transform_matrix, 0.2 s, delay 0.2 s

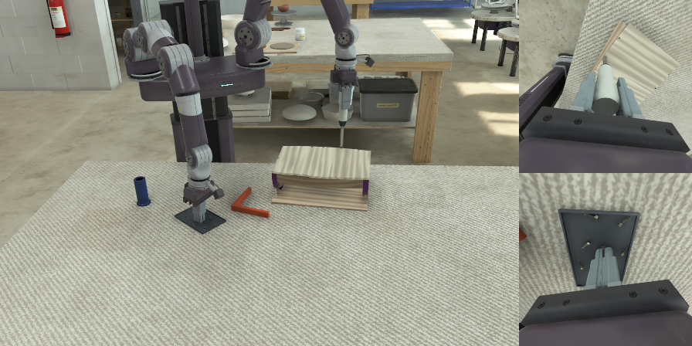R 425 -89 18, -8 -9 -99, 70 -71 0, 2. L 282 443 281, 0 -1 -100, 100 -9 0, 34. Base. Camera 1728 -164 841, -87 18 -46, 23 97 -4
right matrix: 0.709 0.700 -0.084 0.425 0.695 -0.714 -0.087 -0.089 -0.120 0.003 -0.993 0.018; gripper: 0.002
left matrix: 0.086 0.996 0.001 0.282 0.996 -0.086 -0.009 0.443 -0.008 0.002 -1.000 0.281; gripper: 0.034
base: 0.000 0.000 0.000

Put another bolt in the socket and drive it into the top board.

right matrix: 0.709 0.700 -0.082 0.425 0.695 -0.714 -0.086 -0.089 -0.119 0.003 -0.993 0.018; gripper: 0.003
left matrix: 0.086 0.996 0.001 0.283 0.996 -0.086 -0.008 0.443 -0.008 0.002 -1.000 0.273; gripper: 0.024
